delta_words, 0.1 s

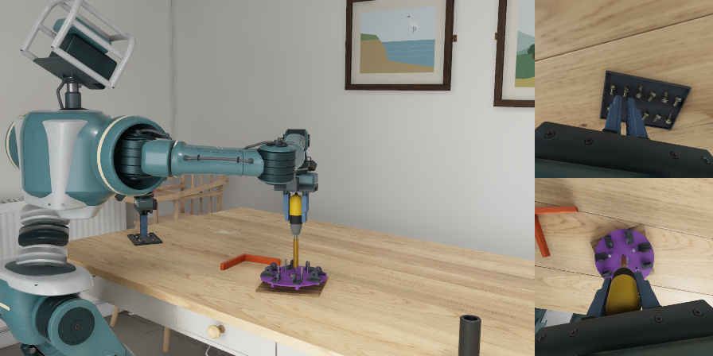R 78 355 1694, 0 100 0, 95 0 -33, 36. L -429 504 2156, 0 100 0, -35 0 94, 9. Base. Camera 543, 0 14 99, 100 0 0

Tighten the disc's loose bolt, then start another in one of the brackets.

R left 1 up 2 away 1 tipaway 0 close 36 L left 1 down 9 open 1 B500500500
